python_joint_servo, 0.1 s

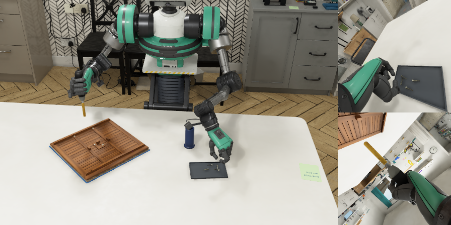R joints 18 37 -7 128 -14 -70 -53, 548 -382 283, 48 -87 -4, 85 48 -24, 0, tips 37 65 102, 20 37 70, 6 35 70, -9 29 69, -21 28 68. L joints 48 18 -32 74 -3 -87 66, 643 250 39, 1 4 -100, -71 -71 -4, 4, tips 18 -33 106, 18 -61 108, 7 -44 74, -10 -40 66, -21 -39 59. Torso joints 232. Base. Camera 1855 156 1027, -84 -7 -53, -9 100 0
right.servo_j([0.312, 0.638, -0.115, 2.235, -0.247, -1.226, -0.918])
right.gripper.move(0.000)
right.move_thumb(0.037, 0.065, 0.102)
right.move_index(0.020, 0.037, 0.070)
right.move_middle(0.006, 0.035, 0.070)
right.move_ring(-0.009, 0.029, 0.069)
right.move_little(-0.021, 0.028, 0.068)
left.servo_j([0.833, 0.314, -0.554, 1.290, -0.052, -1.514, 1.147])
left.gripper.move(0.004)
left.move_thumb(0.018, -0.033, 0.106)
left.move_index(0.018, -0.061, 0.108)
left.move_middle(0.007, -0.044, 0.074)
left.move_ring(-0.010, -0.040, 0.066)
left.move_little(-0.021, -0.039, 0.059)
torso.move(0.232)
base.move(0.000, 0.000, 0.000)

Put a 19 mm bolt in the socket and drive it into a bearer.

right.servo_j([0.316, 0.637, -0.113, 2.236, -0.240, -1.232, -0.920])
right.move_thumb(0.034, 0.071, 0.098)
right.move_index(0.020, 0.045, 0.053)
right.move_middle(0.005, 0.044, 0.053)
right.move_ring(-0.011, 0.041, 0.047)
right.move_little(-0.023, 0.040, 0.045)
left.servo_j([0.798, 0.369, -0.545, 1.350, 0.028, -1.419, 1.015])
left.gripper.move(0.005)
left.move_index(0.018, -0.062, 0.108)
left.move_middle(0.006, -0.043, 0.073)
left.move_little(-0.021, -0.038, 0.059)
